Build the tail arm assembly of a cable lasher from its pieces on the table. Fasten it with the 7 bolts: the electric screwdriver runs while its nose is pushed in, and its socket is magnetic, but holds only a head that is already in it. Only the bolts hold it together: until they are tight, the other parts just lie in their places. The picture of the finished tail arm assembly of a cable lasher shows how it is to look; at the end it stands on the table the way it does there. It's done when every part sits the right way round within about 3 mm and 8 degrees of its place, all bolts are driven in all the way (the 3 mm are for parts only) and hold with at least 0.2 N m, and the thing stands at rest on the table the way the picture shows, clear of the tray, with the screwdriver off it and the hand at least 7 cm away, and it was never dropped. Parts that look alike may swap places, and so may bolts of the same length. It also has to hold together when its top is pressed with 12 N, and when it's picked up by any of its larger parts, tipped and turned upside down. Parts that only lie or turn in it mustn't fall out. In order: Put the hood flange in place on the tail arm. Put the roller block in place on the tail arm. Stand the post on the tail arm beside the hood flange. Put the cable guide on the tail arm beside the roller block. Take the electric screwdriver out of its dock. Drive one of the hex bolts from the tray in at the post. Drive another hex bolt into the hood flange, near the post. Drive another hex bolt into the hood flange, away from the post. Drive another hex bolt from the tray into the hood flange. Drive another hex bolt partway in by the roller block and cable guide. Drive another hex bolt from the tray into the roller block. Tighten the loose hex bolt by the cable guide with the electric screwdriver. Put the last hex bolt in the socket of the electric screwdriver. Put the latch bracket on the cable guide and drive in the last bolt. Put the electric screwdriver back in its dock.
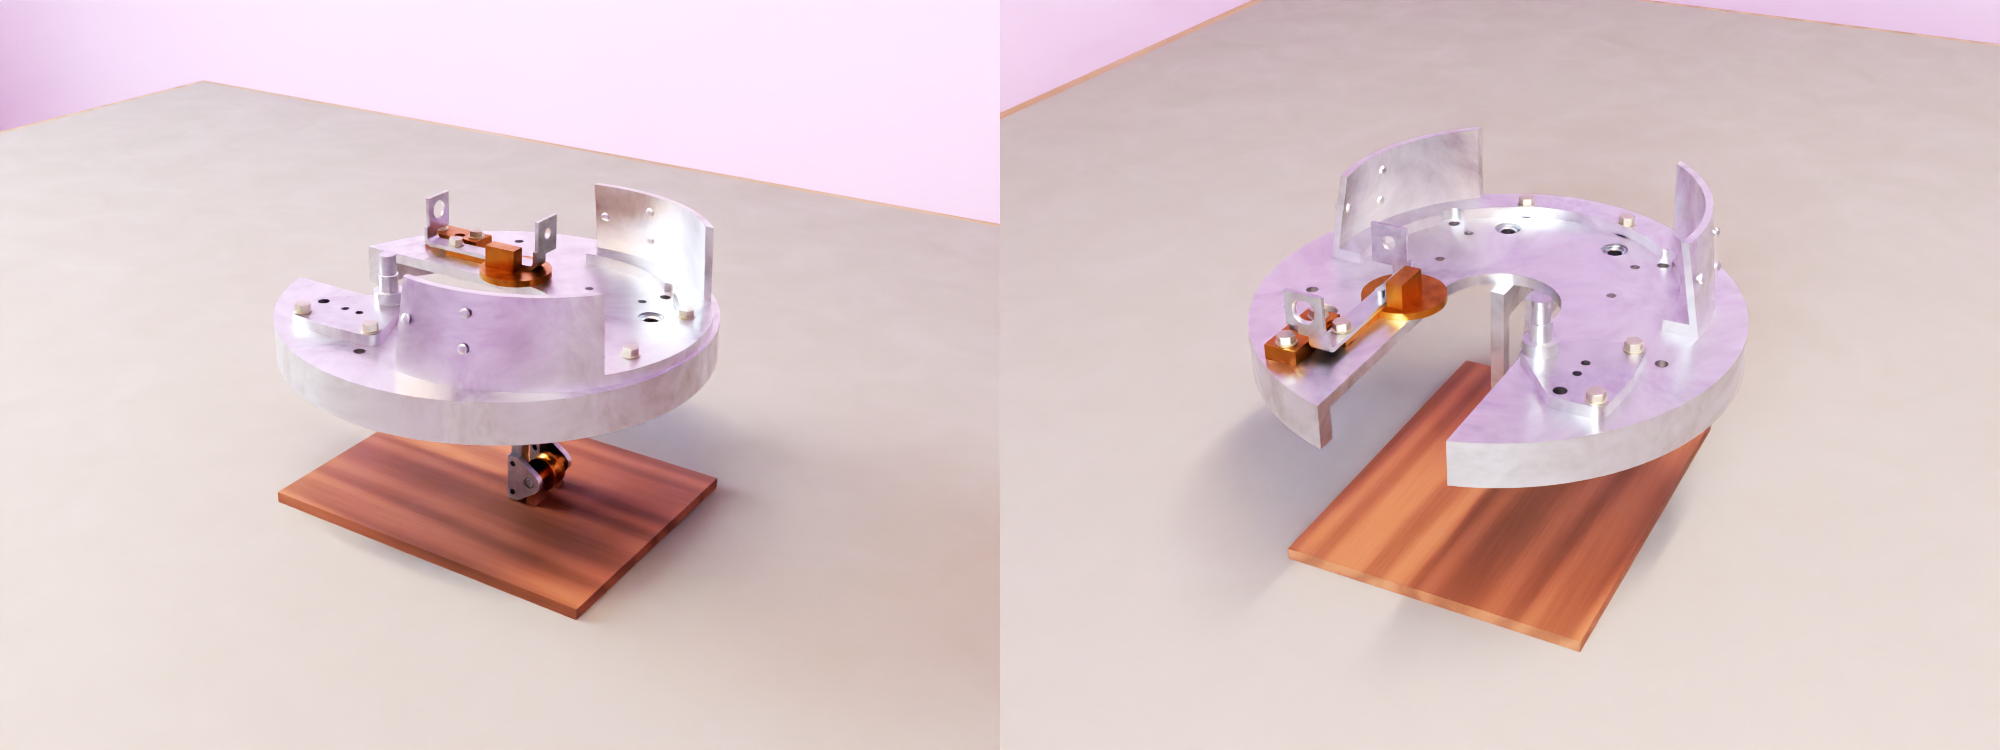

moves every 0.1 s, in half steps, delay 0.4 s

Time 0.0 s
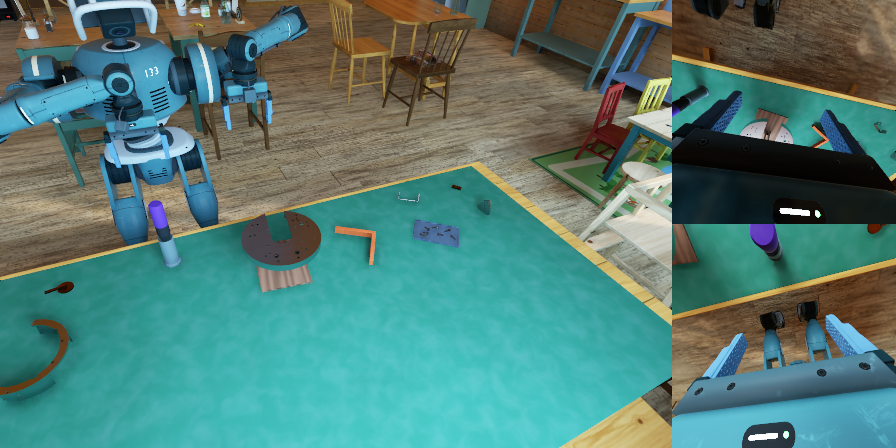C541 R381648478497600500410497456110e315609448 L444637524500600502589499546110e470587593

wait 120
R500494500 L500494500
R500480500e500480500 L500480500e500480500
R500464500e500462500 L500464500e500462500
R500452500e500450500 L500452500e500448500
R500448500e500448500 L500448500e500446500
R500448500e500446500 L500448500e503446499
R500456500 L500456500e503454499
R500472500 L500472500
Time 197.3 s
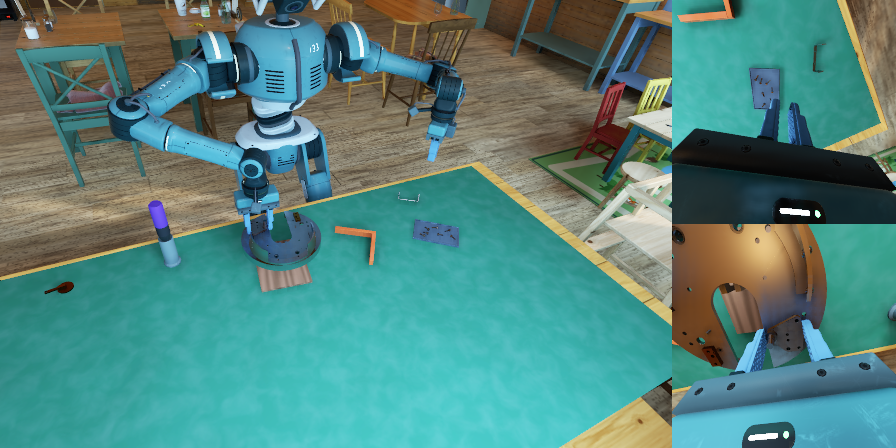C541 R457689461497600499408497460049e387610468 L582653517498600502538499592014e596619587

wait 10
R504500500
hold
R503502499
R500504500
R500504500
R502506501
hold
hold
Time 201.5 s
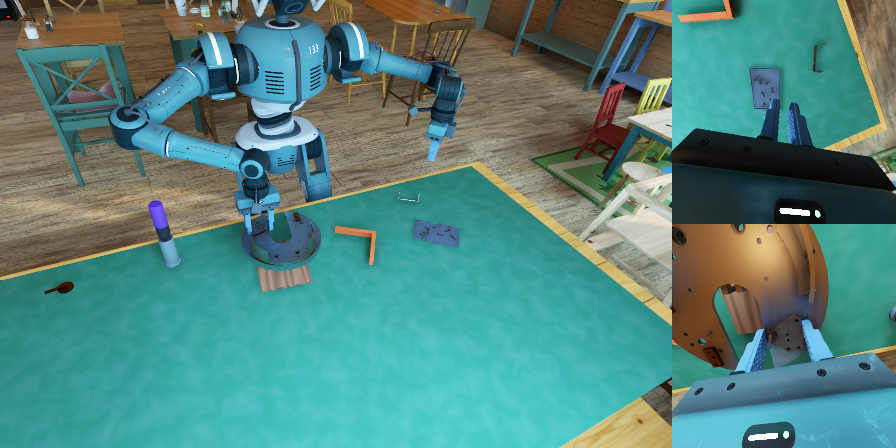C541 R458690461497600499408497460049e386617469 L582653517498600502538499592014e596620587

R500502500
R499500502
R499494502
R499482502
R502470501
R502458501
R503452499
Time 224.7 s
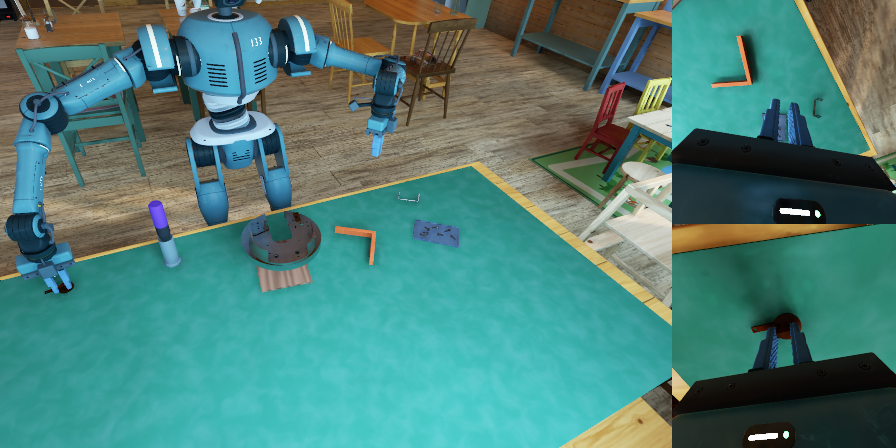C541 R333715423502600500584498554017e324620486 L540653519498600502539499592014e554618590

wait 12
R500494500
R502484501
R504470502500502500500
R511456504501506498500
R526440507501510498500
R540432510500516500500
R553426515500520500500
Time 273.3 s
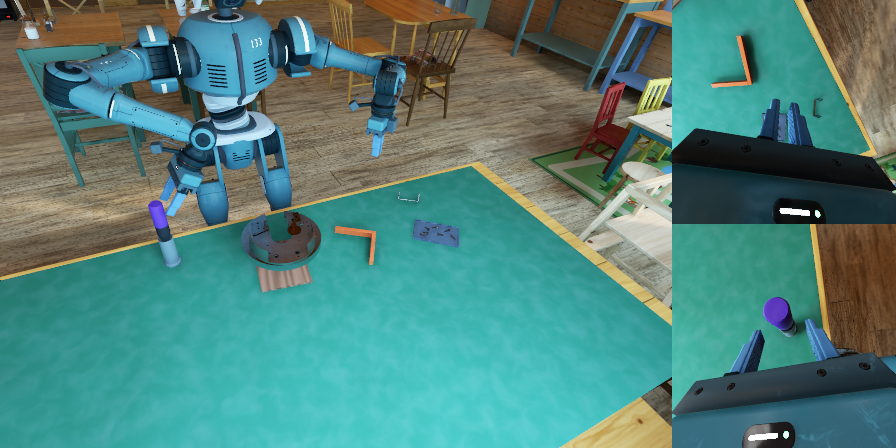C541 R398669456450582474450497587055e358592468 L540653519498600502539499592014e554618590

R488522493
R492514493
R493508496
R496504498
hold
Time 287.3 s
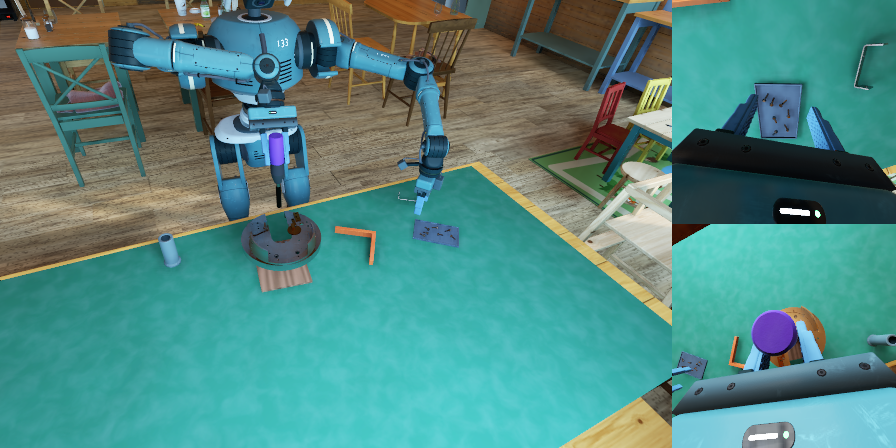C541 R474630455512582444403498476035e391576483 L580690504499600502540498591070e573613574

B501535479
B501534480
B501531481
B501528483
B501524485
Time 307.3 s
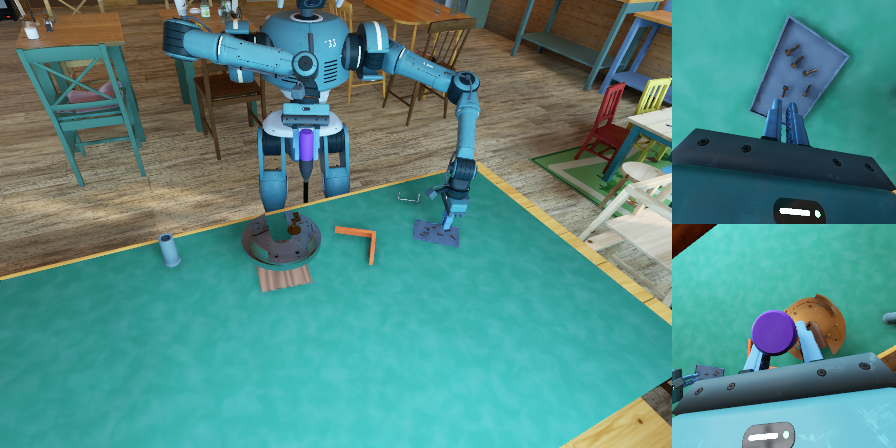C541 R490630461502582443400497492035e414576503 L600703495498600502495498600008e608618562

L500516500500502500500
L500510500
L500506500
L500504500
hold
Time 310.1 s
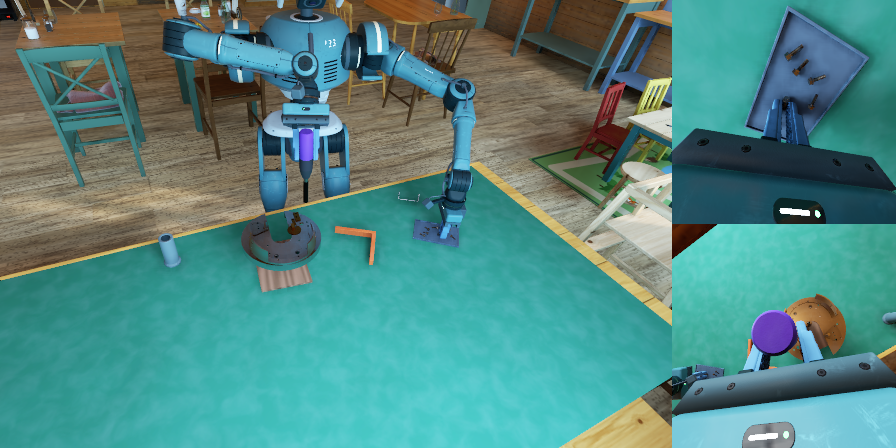C541 R490630461502582443400498492035e414576503 L599712494498600502498498600008e606622559

hold
hold
L500502500500500500492
L500500500
hold
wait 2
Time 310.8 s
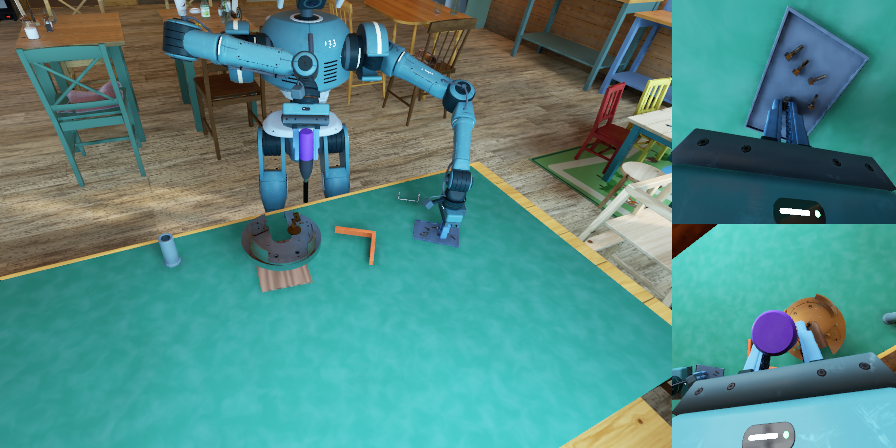C541 R490630461502582443400498492035e414576504 L599712494498600501498498600008e606624560

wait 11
R504498502
R517500502 L499492502
R538504505 L499484502499500502500
R571510512 L494470499497498505500
R593518517 L481462494497496510500
R587526516 L454462488491492520500
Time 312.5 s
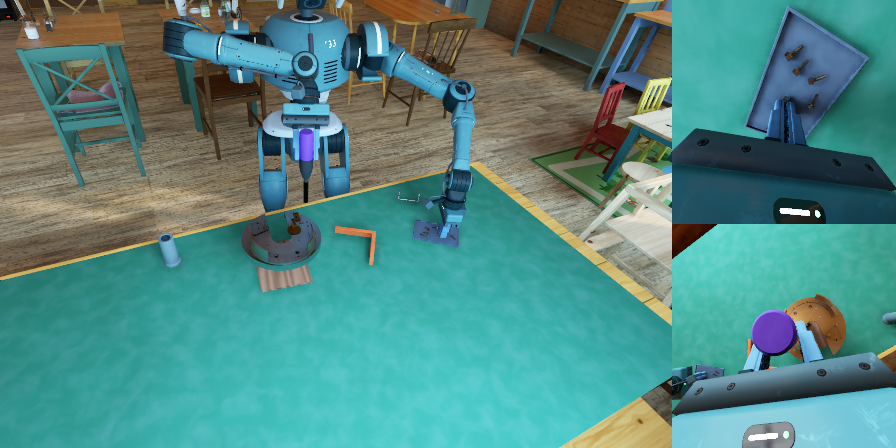C541 R490630461502582443400497492035e414576504 L599712494498600502498498600003e606624560

R565528511 L430468482488490530500
R533524507 L412470477486488538500
R510514503 L403472474485486544500
R500506500501498498500 L402470476484486546500
L404468475487486545500
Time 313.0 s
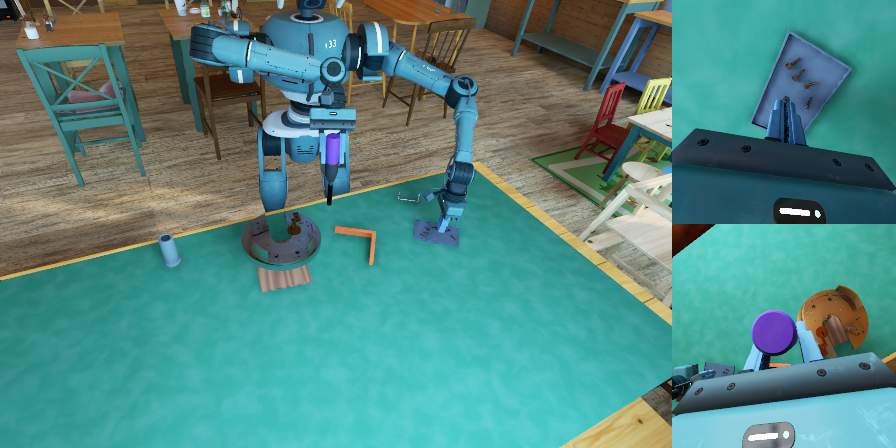C541 R508634464502582443400497492035e432578502 L595704493490599498495502600003e608621563

L406468471487486545500
L404468470487488548500
L405466473487488548500
L404464475489488549500e489528499
L403462477489490549500
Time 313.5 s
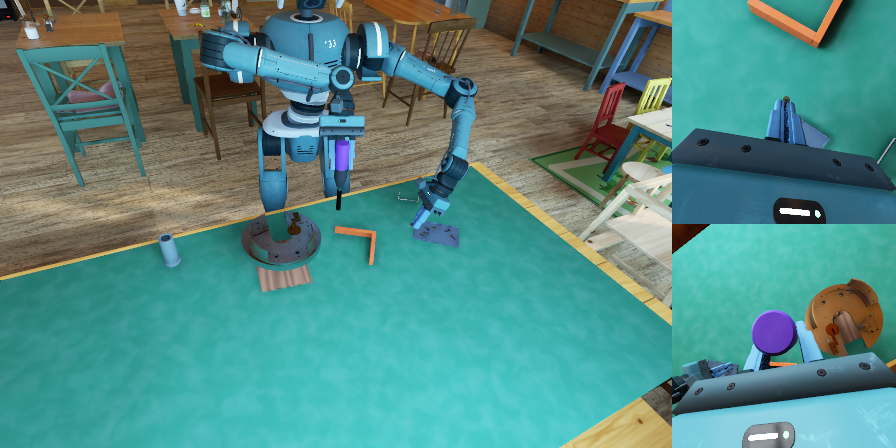C541 R512638465503582443400498492035e436580501 L571696487456588482481511598003e609624566

L403460474490492547500
L402462476492492548500
L405464478494492549500
L411468479493494546500
L418472480494496540500
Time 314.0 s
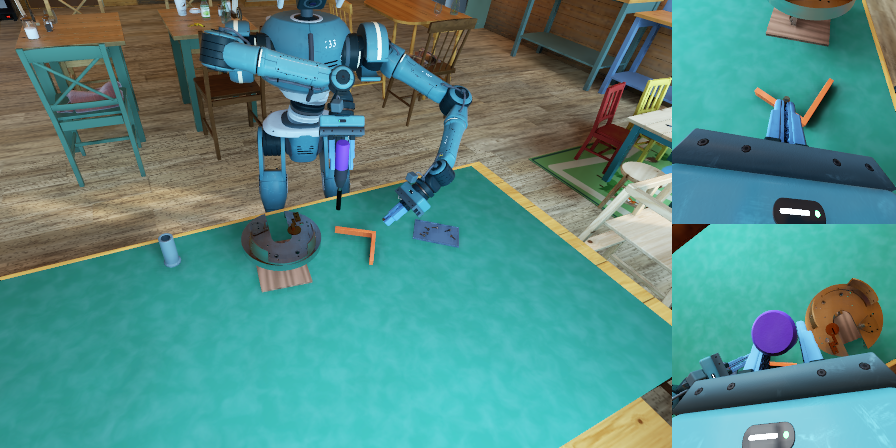C541 R512638465503582444400498492035e436580501 L547687479426559467466509593003e606632565

L426482480496498528500
L440490481498498517500
L460496485
L475502491
hold
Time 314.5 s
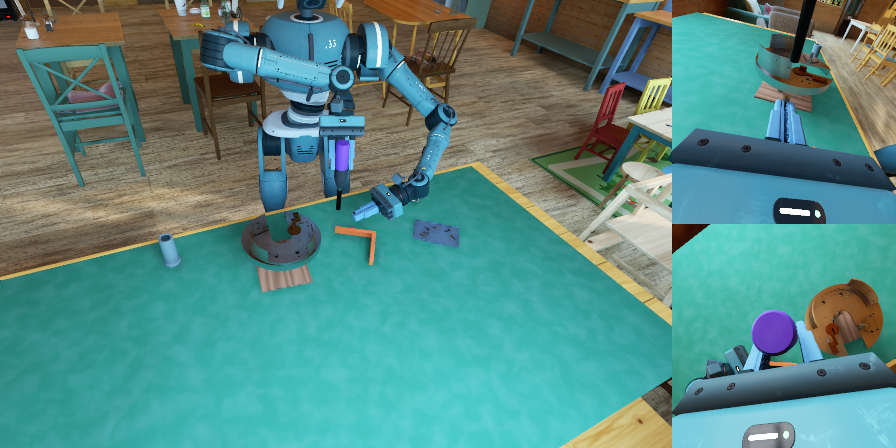C541 R512638465503582444400498492035e436580501 L524678473411522460459499591003e596647563

hold
hold
L500498500
hold
hold
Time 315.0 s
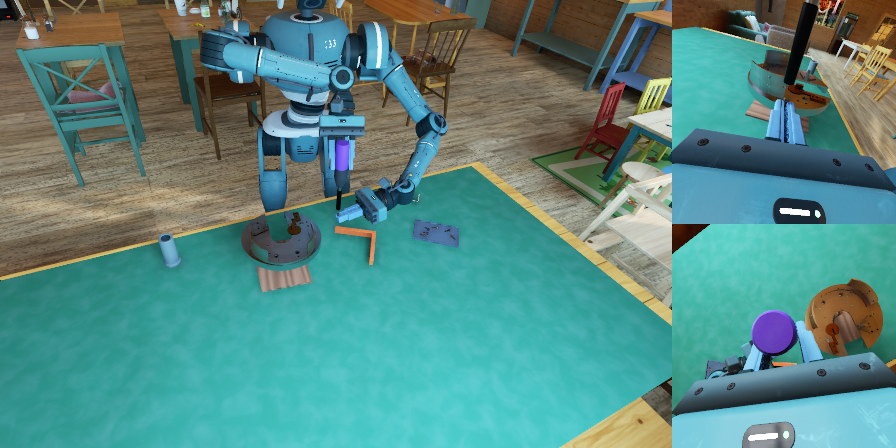C541 R512638465503582444400498492035e436580501 L514678470410515459458497591003e590651559

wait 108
R501502503
R501510503
R503518504
R503520504
R502516505
hold
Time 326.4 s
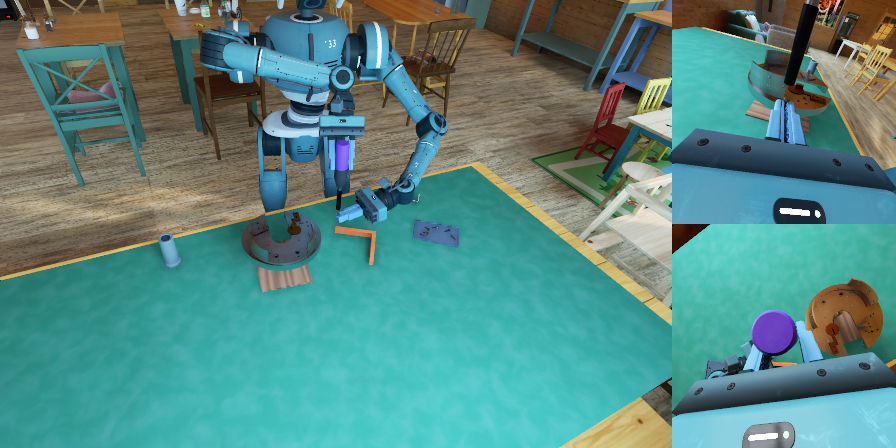C541 R512638465503582443400498492035e436580501 L514677470410515459458497591003e590651559

hold
R500498500
hold
hold
hold
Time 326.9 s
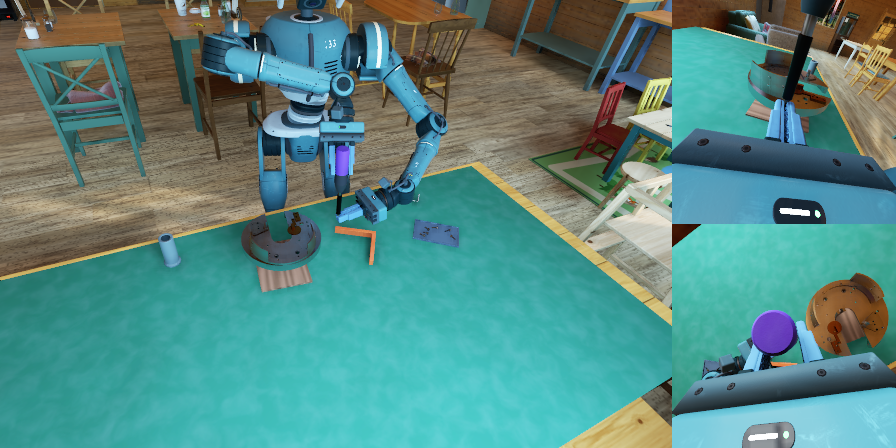C541 R512642465503582443400498492035e436582501 L514677470410515459458497591003e590651559

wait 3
R500500500
R500504500
R499506502
hold
R501502503
R504502505
R503500504
R497500501
R494502499
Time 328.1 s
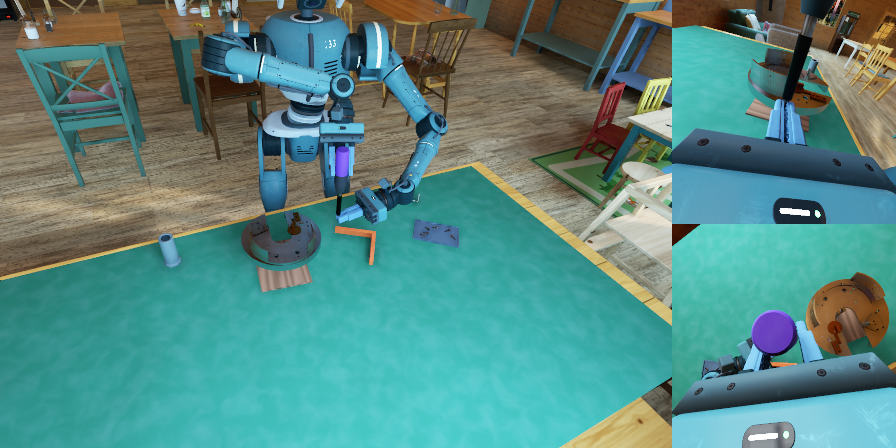C541 R512643466503582443400498491035e436582501 L514678470410516459458497591003e590651559

R492502498
R498500499
R502500501
R505500503
R507500504
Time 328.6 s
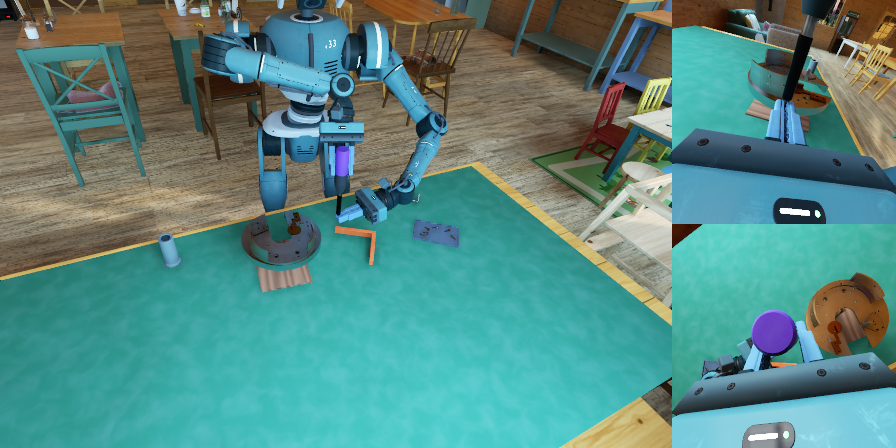C541 R512643466504582443400498491035e436582501 L514678470410516459458497591003e590651559

R504500500
R498500499
R495500497501500498500
R493500496
R496500498
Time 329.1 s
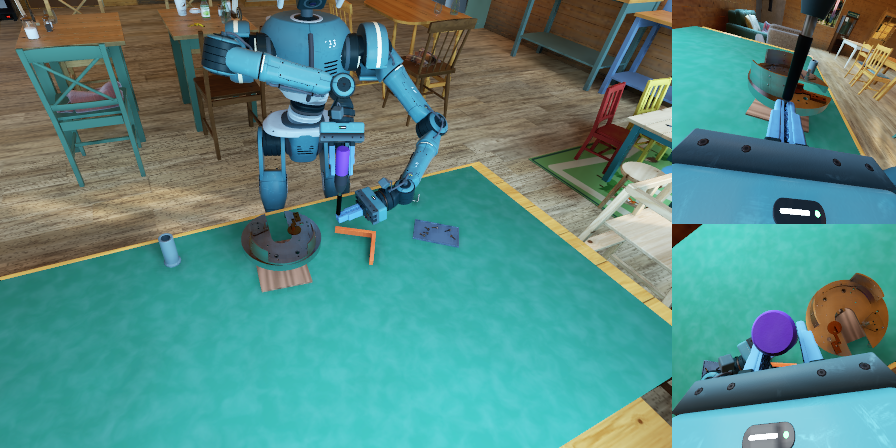C541 R513642466503582443400497492035e437582501 L514678470410515459458497591003e590651559

R503500499
R506500501
R508498502
R504498500
R499500497
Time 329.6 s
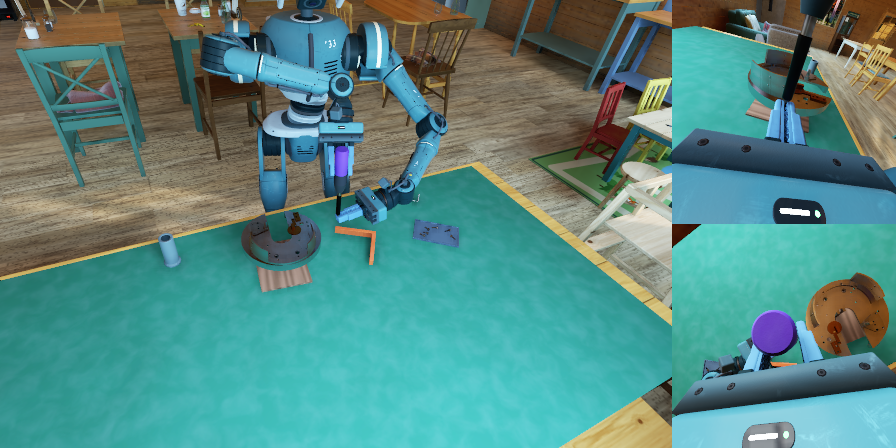C541 R512642465504583444400499491035e436582501 L514678470410516459458497591003e590651559

R497500496
hold
hold
hold
hold
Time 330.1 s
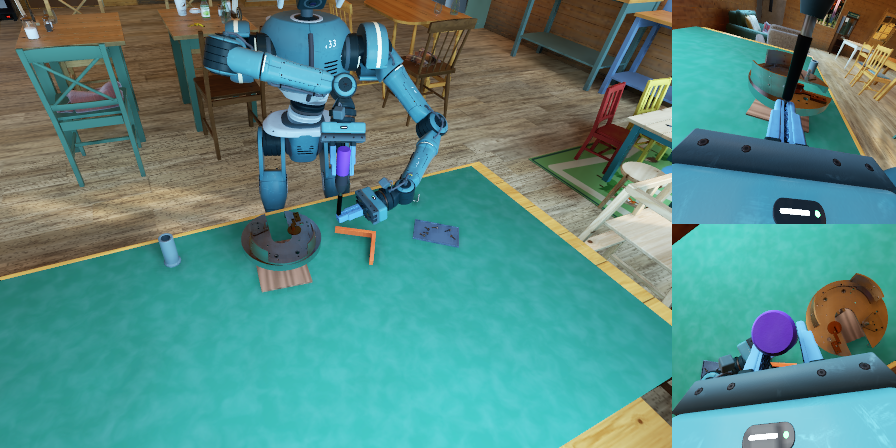C541 R513642465502582443400497492035e437582501 L514678470410515459458497591003e590651559

hold
Re498512495
hold
hold
hold
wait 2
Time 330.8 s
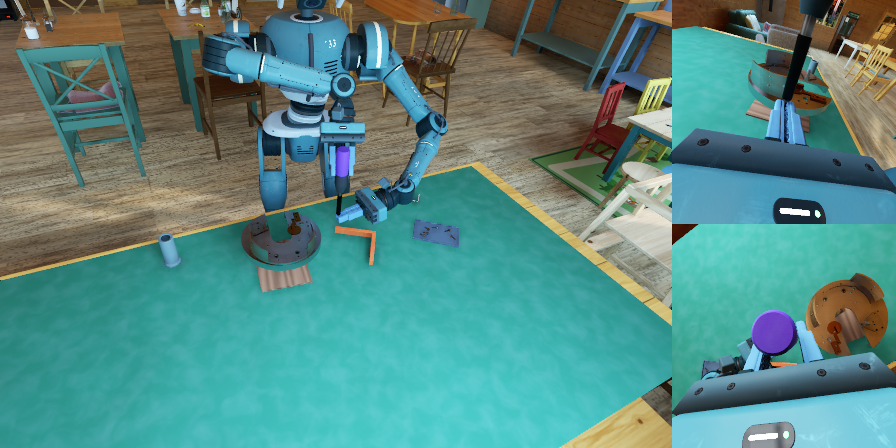C541 R513642465503583444400497492035e437583500 L514678470410515459458497591003e590651559

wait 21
R500498500
R498500504
R498500504498492499500
R501500503498478499500
R502500501500468500500
R502500501500464500500
R504502502500464500500
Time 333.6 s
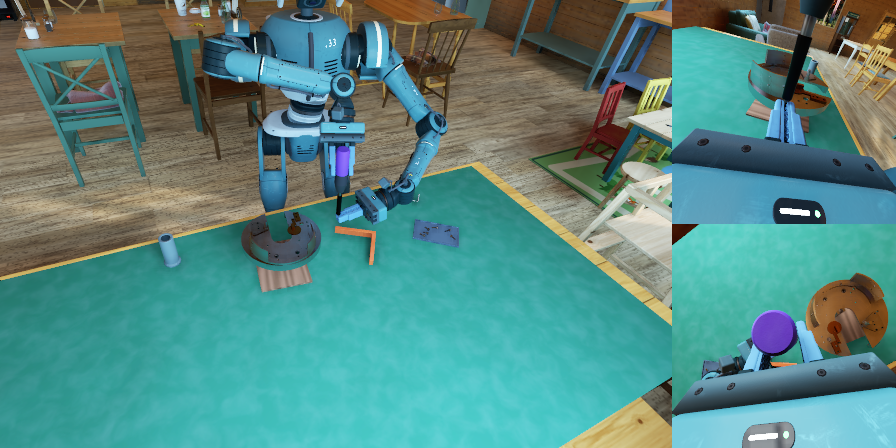C541 R512642465503583444400498492035e436584500 L514678470410515459458497591003e590651559

R504502502500464500500
R504500502500466500500
R504500502500466500500
R502498501500472500500
hold
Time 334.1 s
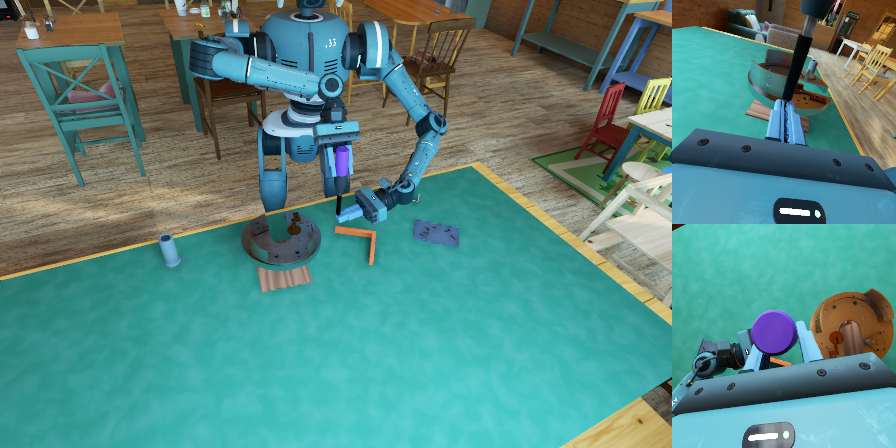C541 R513643465518582446406498466035e428585499 L514678470410515459458497591003e590651559

hold
R501498503500500500500
hold
Re498510499
hold
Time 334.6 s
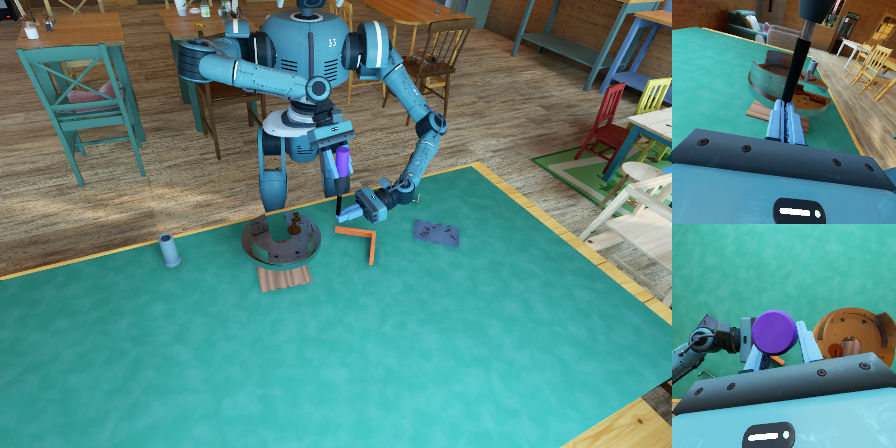C541 R514643465531582452418498443035e422587499 L514677470410515459458497591003e590651559

hold
R500496500
hold
hold
hold
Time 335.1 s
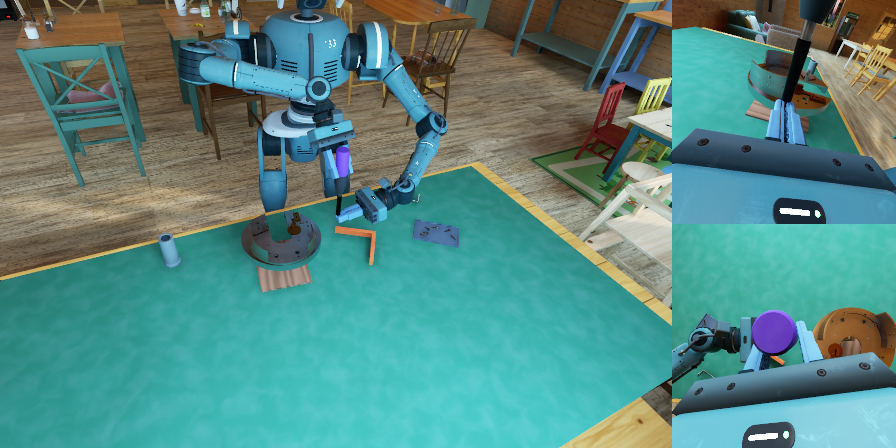C541 R514643466531582452418497443035e422588499 L514678470410515459458497591003e590651559

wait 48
L500500500500500500515
L500500500500500500506
hold
R500494500
R500488500
R496478500 L502500501
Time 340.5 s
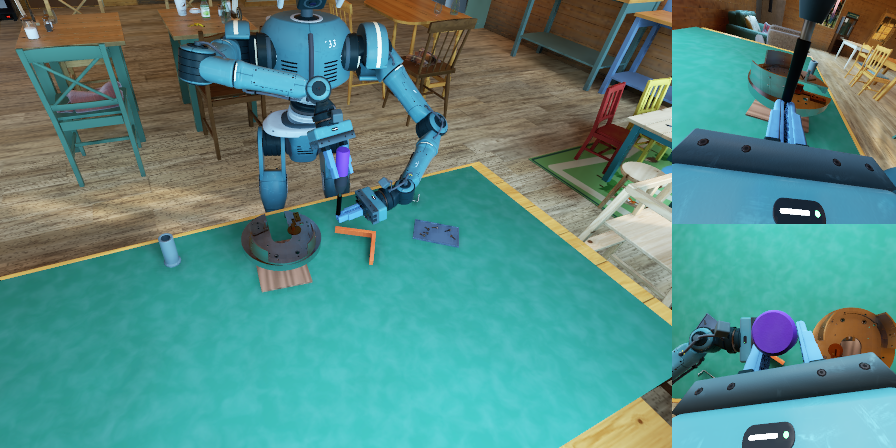C541 R514643466531582452418498443035e422588499 L514677470410515459458497591008e590651559

R486470501500502500500 L504500502
R466468500500508500500 L515498506
R442474498502514501500 L530496512500500500510
R420480497502520501500 L548498520511498497500
R401490498502524501500 L561502526522496494500
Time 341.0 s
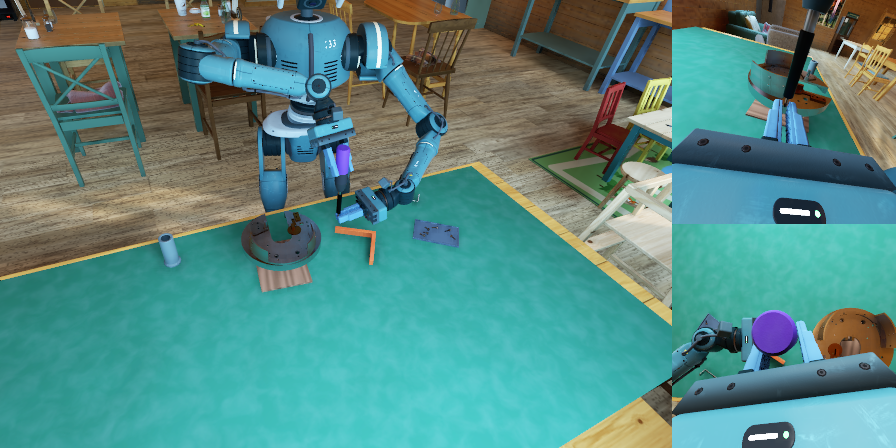C541 R514641465531582452418498443035e421587499 L514677470410515459458497591007e590651559

R390492497500526500500 L568510530535492490500
R383492493500528500500 L568524530552486485500e551428512
R383494493499528502500 L568532530560482483500
R390498497499528502500 L570532530561478481500
R396504498500528500500e431504538 L573532533560474478500
